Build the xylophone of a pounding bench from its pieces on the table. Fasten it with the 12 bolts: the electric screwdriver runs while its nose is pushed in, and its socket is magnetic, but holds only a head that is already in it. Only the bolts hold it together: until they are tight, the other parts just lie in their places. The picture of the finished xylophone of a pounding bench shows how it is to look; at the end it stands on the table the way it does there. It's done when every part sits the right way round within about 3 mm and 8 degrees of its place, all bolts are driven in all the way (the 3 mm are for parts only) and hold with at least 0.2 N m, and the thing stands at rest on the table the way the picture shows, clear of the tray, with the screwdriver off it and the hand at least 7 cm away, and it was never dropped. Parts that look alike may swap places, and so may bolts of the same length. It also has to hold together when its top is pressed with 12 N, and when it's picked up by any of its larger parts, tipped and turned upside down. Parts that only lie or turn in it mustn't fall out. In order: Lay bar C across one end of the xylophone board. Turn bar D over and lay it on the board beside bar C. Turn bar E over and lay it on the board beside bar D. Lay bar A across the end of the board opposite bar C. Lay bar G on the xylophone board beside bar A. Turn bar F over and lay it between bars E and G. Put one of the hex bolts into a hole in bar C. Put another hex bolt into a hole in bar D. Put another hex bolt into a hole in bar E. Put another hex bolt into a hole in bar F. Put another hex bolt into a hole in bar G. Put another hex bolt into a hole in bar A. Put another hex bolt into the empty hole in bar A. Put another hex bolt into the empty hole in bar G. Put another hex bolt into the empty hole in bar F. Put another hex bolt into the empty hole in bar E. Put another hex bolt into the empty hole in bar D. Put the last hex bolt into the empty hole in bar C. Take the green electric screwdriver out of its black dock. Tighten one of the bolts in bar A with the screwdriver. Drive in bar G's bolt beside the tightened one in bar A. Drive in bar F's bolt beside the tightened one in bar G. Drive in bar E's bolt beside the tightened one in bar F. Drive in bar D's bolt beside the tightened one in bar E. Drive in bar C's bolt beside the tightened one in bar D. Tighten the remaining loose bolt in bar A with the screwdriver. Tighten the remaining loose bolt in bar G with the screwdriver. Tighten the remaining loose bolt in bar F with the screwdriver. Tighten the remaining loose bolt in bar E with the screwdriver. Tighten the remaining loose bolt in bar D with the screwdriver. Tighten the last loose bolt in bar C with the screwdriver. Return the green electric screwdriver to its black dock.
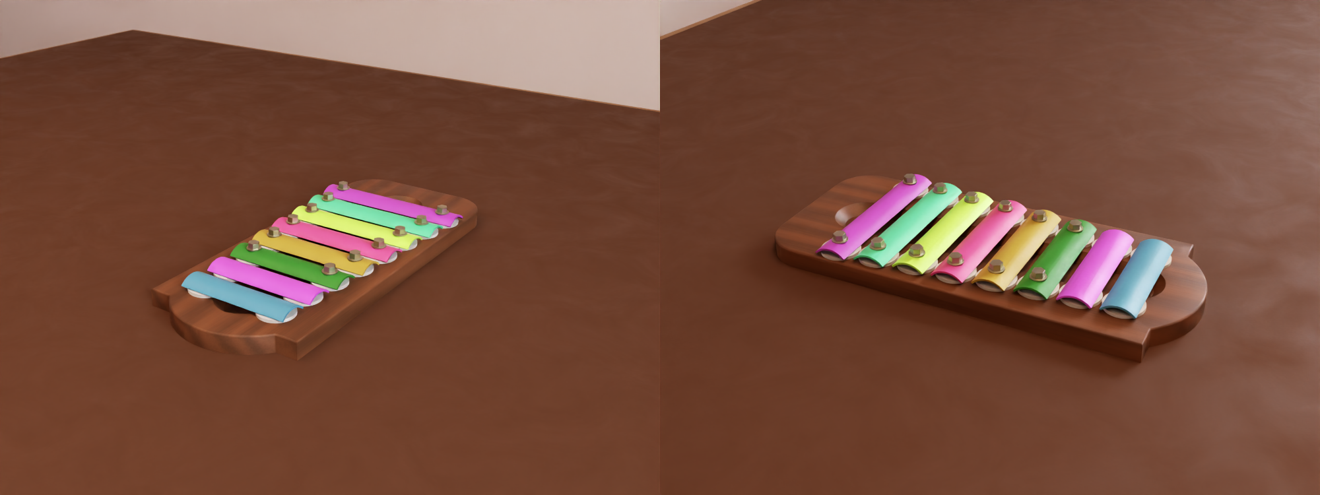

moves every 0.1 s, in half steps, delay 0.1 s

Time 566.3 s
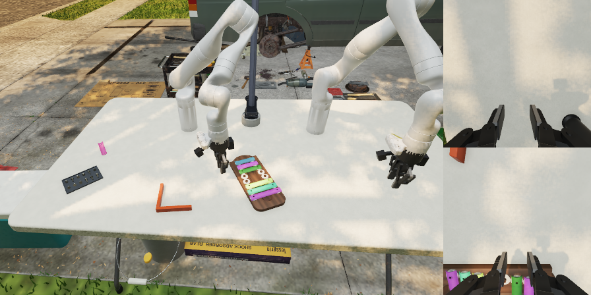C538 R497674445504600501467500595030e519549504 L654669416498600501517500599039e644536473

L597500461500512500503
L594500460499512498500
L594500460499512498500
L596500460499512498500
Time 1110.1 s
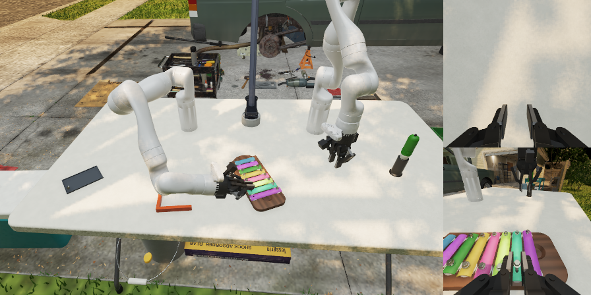C538 R524678424588537529532499405011e421595448 L607667441500600500467500595030e597525489

hold
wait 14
R500502500498500501500
R500504500
hold
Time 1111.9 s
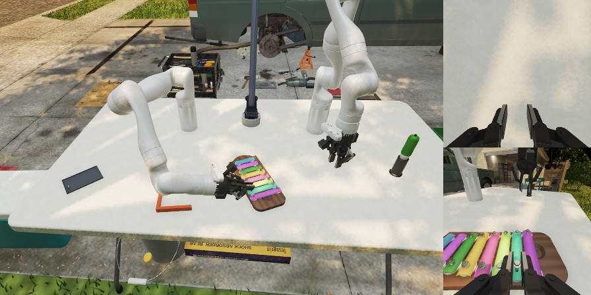C538 R524678424588537529532499405011e421595448 L607667441500600500467500595030e597525489

R500504500
hold
hold
R500502500
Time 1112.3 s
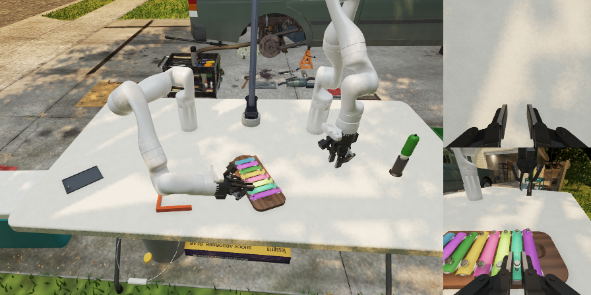C538 R524679424588537529532499405011e421596448 L607667441500600500467500595030e597525489

hold
R500504500
R500504500
R500504500
hold
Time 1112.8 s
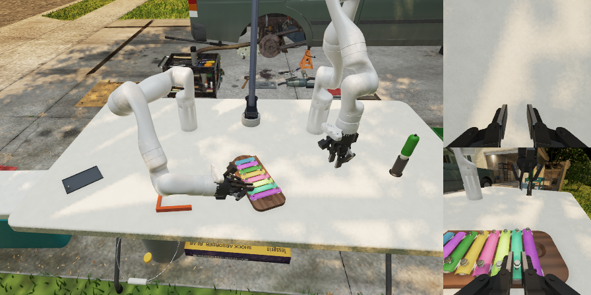C538 R524679424588537529532499405011e421596448 L607667441500600500467500595030e597525489

hold
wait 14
R500502500
R500504500
R500506500
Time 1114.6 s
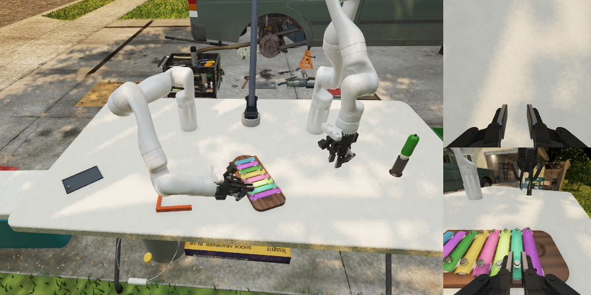C538 R524680424588537529532499405011e421597448 L607667441500600500467500595030e597525489

hold
R501504502
R501504502
hold
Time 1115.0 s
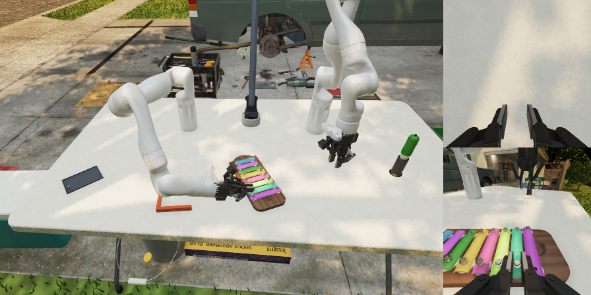C538 R524681424588537529532499405011e421597448 L607667441500600500467500595030e597525489

R500502500
R500504500
hold
hold
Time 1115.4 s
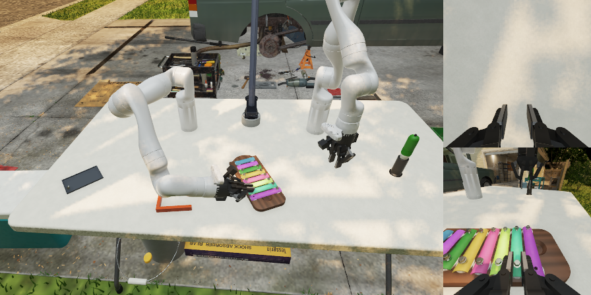C538 R524681424588537529532498405011e421598448 L607667441500600500467500595030e597525489

hold
hold
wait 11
R498504501501500502514
R498502501501500502505
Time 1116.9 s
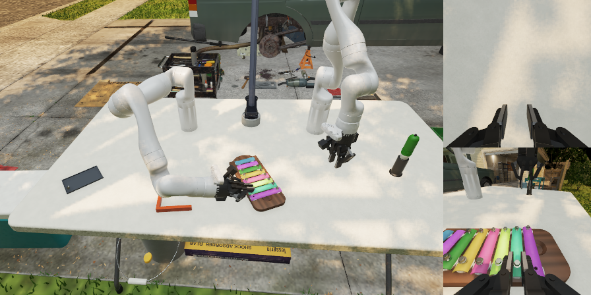C538 R524681424588537529532498405011e421598448 L607667441500600500467500595030e597525489

hold
hold
hold
hold
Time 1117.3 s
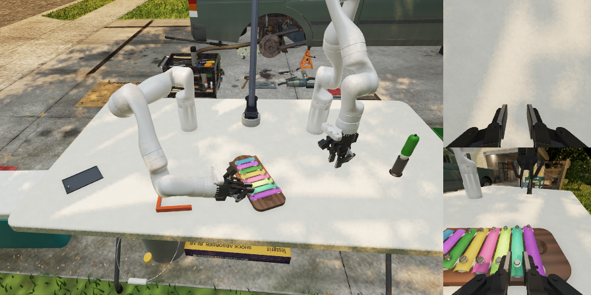C538 R524681424588537529532499405016e421598448 L607667441500600500467500595030e597525489

hold
hold
hold
hold
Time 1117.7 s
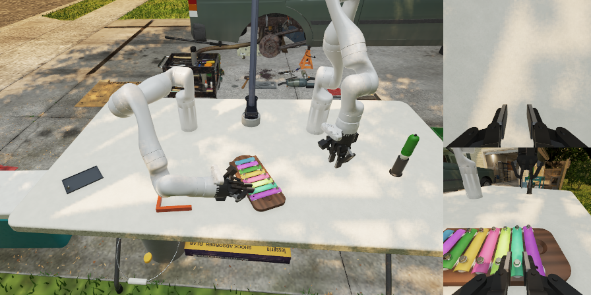C538 R524681424588537529532499405016e421598448 L607667441500600500467500595030e597525489

hold
hold
hold
hold
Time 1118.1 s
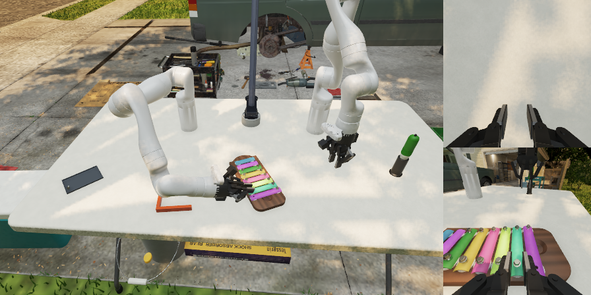C538 R524681424588537529532499405016e421598448 L607667441500600500467500595030e597525489

hold
hold
hold
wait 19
R500492500
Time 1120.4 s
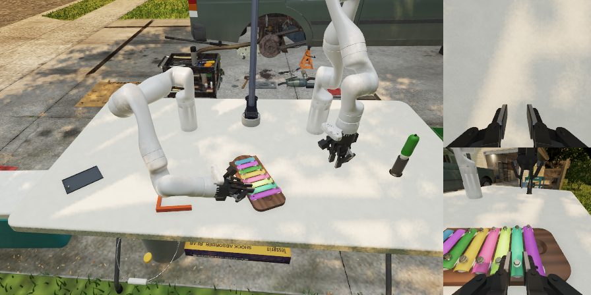C538 R524681424588537529532499405016e421598448 L607667441500600500467500595030e597525489

R500480500
R482468500497502504500
R456464501495506512500e483426529
R427466500494512519500
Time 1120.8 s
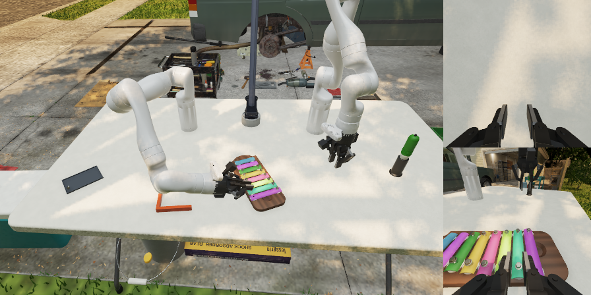C538 R521677424588539528531499405016e420594449 L607667441500600500467500595030e597525489

R411470504493514526500
R397480504492516529500
R398480506494516528503
R396490506496516529503
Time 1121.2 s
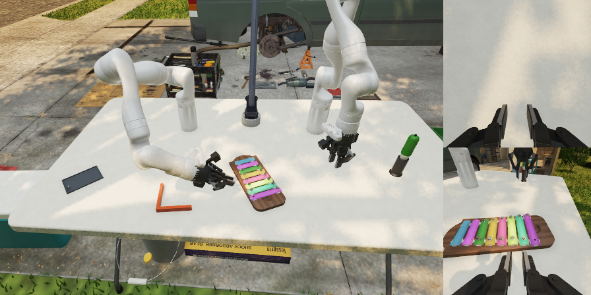C538 R503671425581556516521498402016e414573460 L607667441500600500467500595030e597525489

R395490505495514531503
R395494505495514531496
R395498505497516530500e518432551
R394502506500516531500
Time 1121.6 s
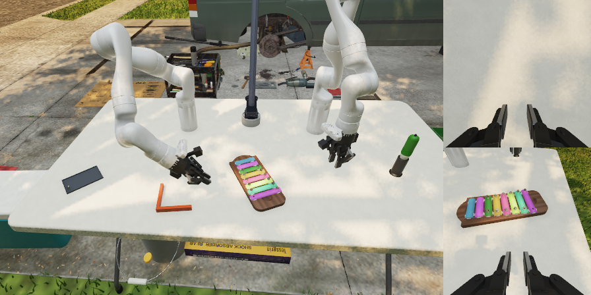C538 R481670426569572505510498400018e412556473 L607667441500600500467500595030e597525489

R394502506500516531500
R394502506500516531500
R394502506500516531500
R395500505502516530500
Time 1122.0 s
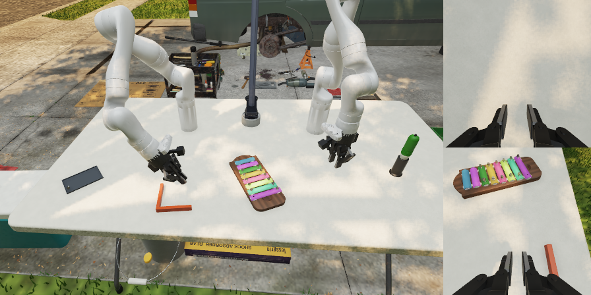C538 R461670427554584498499499400014e416545482 L607667441500600500467500595030e597525489

R394500506502516532500
R394500506504516531500
R396500506506516530500
R394500506506516530500
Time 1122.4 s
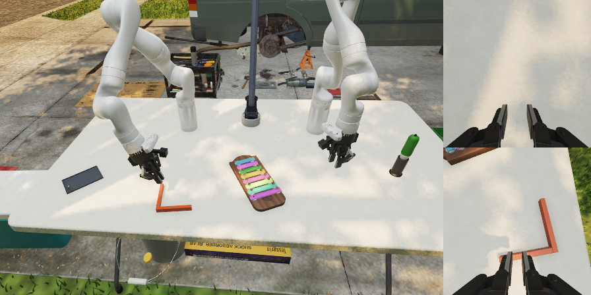C538 R435670428532595494486499401014e420539487 L607667441500600500467500595030e597525490

R396498506507516532500
R394500507507516532500e534496488
R394500507508516530500
R394500506509518527500
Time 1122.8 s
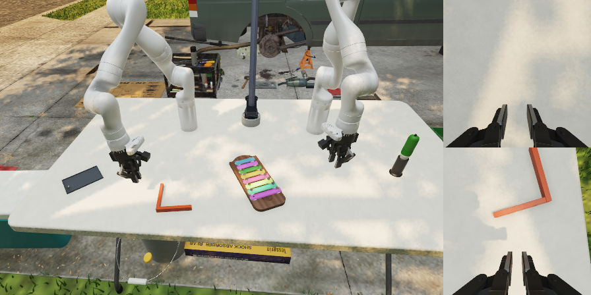C538 R416670430513599496476499403014e426537487 L607667441500600500467500595030e597525490

R395500505509522522500
R396504506509524518500
R394504507507528514500
R395504509504532509500
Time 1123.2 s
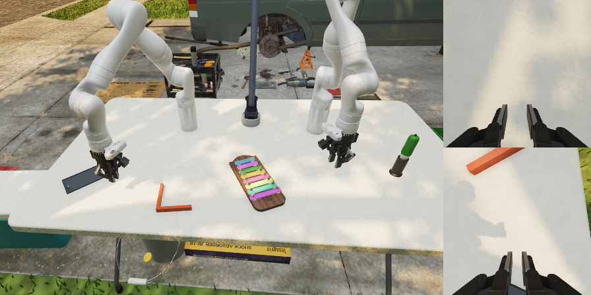C538 R391670431495600502459500409014e426540483 L607667441500600500467500595030e597525490

R397506508503534505500e466532477
R397510508502534504500
R399514507502534504500
R395520509502536504500
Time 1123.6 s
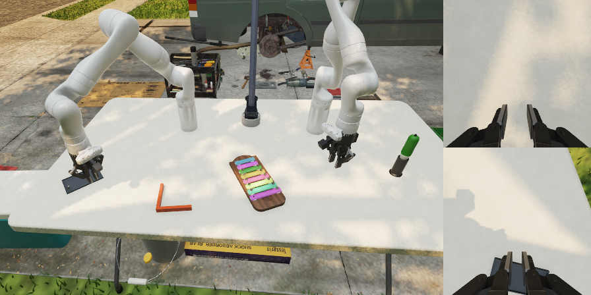C538 R369672433493600506438500422014e419547478 L607667441500600500467500595030e597525490

R399528507504534503500
R407532506503532501500
R416530506501528502500
R433524504501522502500
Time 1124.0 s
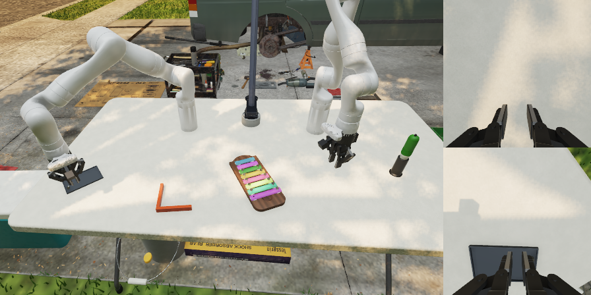C538 R351676434493599509422501437014e407559473 L607667441500600500467500595030e597525490

R454516502501516502500
R476510501
R489504501
hold
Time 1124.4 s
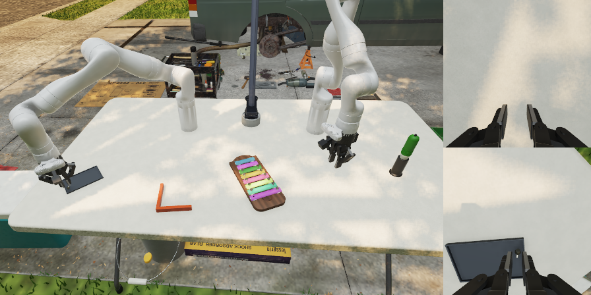C538 R340680435494599511415501447014e400567472 L607667441500600500467500595030e597525489

hold
hold
R500500500500502500500
hold
R500500500
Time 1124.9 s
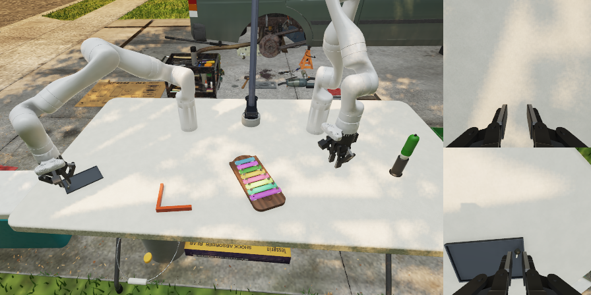C538 R340680435494599511415500447014e400567472 L607667441500600500467500595030e597525489

hold
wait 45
R500502500498500501500
R498504501497502499500
R498508501494506496500
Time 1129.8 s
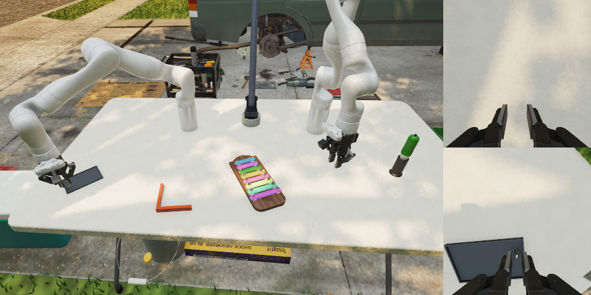C538 R340681435494599511415500448014e400567472 L607667441500600500467500595030e597525489

R496512502488508495500
R497516504488510493500
R496514502488510493500
R498516501490508494500
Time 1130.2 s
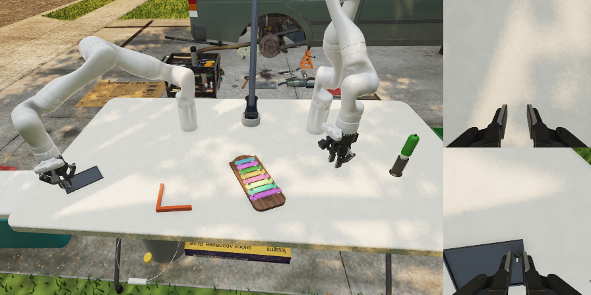C538 R340683436497600506412500452014e397566475 L607667441500600500467500595030e597525489

R499518503494504496500
R500516500
hold
hold
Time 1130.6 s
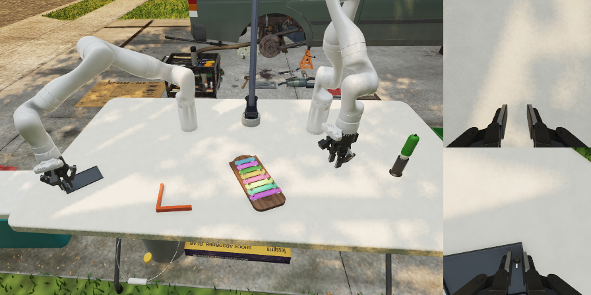C538 R339686436500600500410500456014e393567477 L607667441500600500467500595030e597525489

R500500500500500500495
hold
hold
hold
